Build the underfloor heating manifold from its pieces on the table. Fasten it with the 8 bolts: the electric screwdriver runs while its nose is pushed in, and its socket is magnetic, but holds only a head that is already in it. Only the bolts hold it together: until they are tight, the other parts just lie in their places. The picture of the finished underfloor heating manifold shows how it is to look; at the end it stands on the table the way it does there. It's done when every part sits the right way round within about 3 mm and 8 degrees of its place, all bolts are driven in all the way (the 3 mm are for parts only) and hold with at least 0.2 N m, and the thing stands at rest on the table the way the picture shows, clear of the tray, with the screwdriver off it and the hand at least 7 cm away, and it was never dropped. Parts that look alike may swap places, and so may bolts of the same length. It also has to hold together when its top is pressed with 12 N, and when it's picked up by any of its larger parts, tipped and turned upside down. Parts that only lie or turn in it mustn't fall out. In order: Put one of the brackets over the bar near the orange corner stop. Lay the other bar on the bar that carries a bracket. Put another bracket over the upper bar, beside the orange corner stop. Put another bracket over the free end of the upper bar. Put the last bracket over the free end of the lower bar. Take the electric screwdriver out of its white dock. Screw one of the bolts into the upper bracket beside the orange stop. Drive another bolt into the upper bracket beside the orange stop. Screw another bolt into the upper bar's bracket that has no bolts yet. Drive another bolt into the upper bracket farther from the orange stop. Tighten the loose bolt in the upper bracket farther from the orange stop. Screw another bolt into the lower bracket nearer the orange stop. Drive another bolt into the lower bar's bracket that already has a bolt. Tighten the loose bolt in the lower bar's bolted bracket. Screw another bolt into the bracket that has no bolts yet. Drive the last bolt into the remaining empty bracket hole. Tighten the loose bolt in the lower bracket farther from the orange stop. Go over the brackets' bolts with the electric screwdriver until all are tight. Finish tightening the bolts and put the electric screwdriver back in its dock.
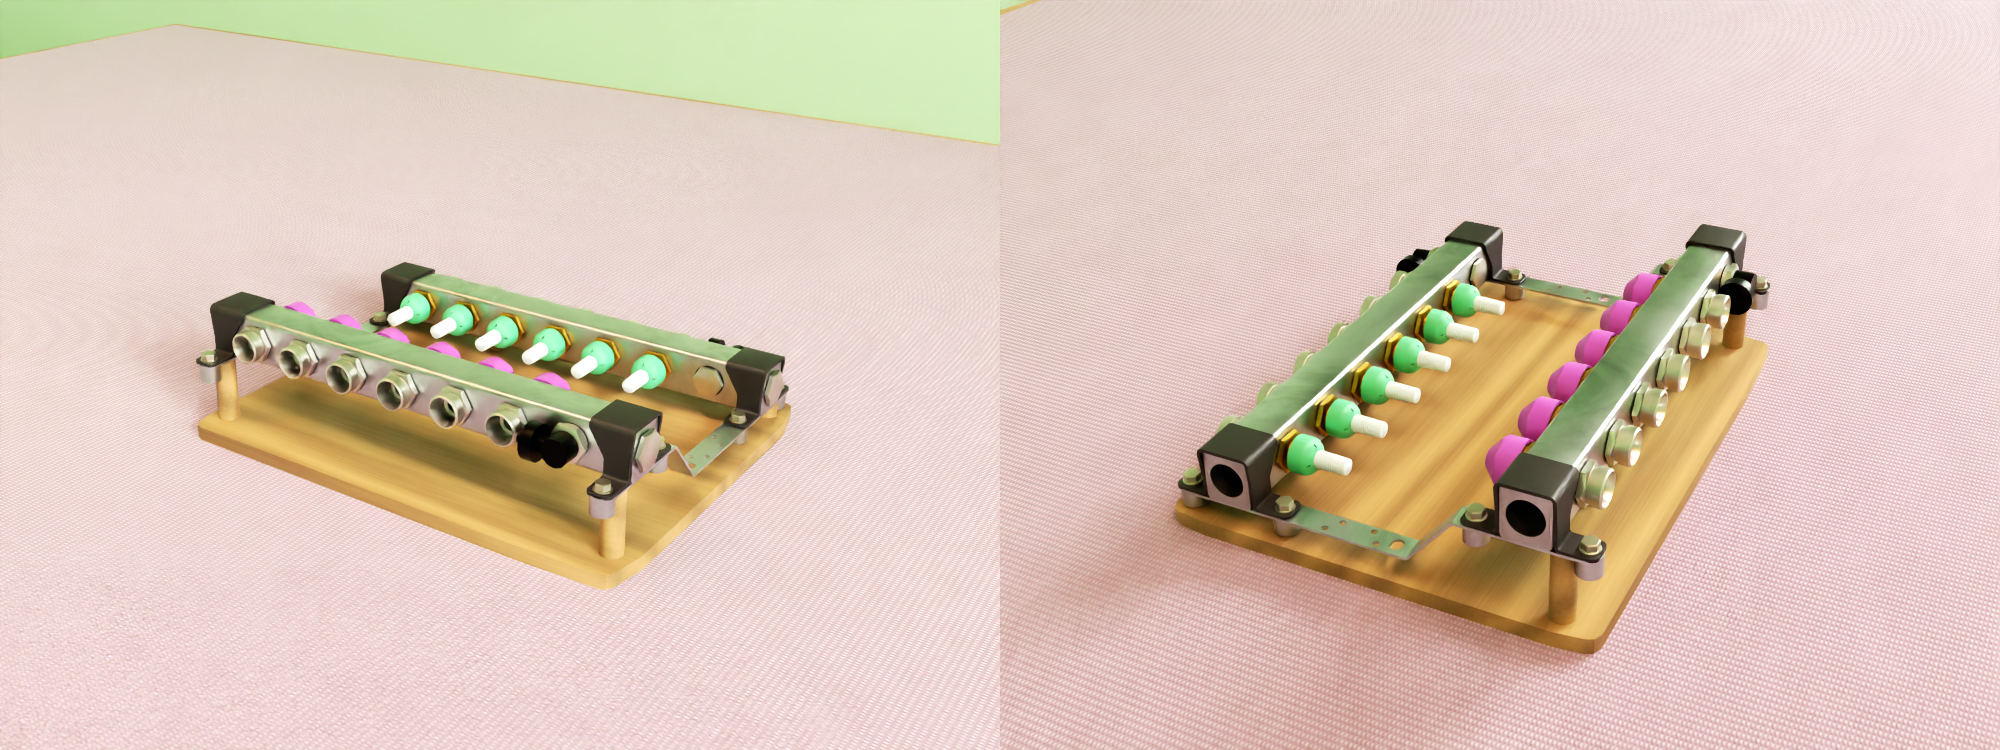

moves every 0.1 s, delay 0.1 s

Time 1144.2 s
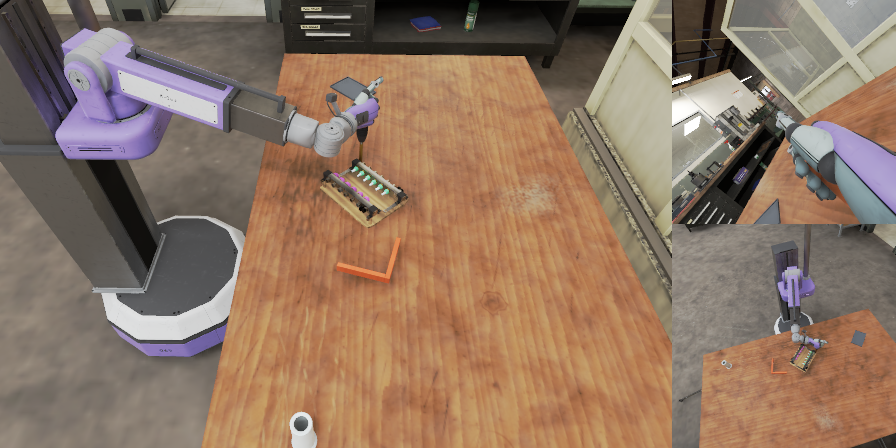C549 R516669521487509599599498513000t565595580i522531563m505528563r489529567l473537573e471664474

hold
hold
hold
hold
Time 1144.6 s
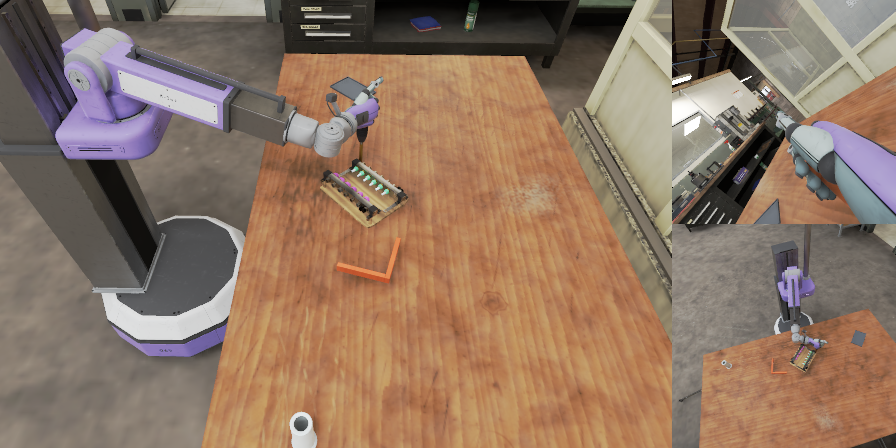C549 R516669521487509599599498513000t565595580i522531563m505528563r489529567l473537573e471664474

hold
Rm500503492r500501494
hold
hold
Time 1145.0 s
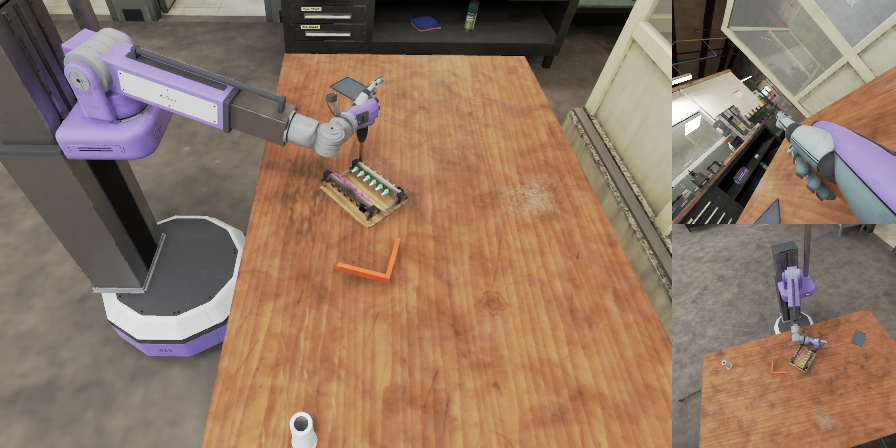C549 R516669521487509599599498513000t565595580i522531562m506527563r489529567l473537573e471664474

hold
hold
hold
hold
